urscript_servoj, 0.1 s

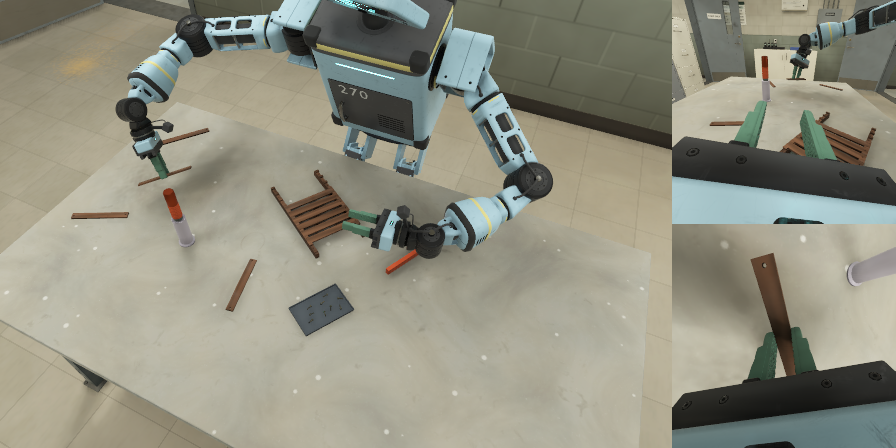R joints 93 77 -88 75 118 -64 41, 481 -527 86, 18 41 -89, 77 50 39, 20. L joints 64 51 -60 98 -22 44 -112, 485 112 187, 11 -99 1, -97 -11 -20, 44. Torso joints 431. Base. Camera 1224 425 1118, -58 -28 -76, -43 90 0
servoj([1.6299, 1.3497, -1.5324, 1.3065, 2.0643, -1.1099, 0.7152]) # right
rq_move(209) # right
servoj([1.1174, 0.8925, -1.0430, 1.7071, -0.3886, 0.7683, -1.9577]) # left
rq_move(154) # left
set_torso([0.431])
set_base([0.000, 0.000, 0.0000])

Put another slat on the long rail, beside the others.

servoj([1.5753, 1.3705, -1.4955, 1.4145, 2.2079, -1.0241, 0.7734]) # right
rq_move(255) # right
servoj([1.1843, 0.8122, -1.0832, 1.6567, -0.4315, 0.8125, -1.9558]) # left
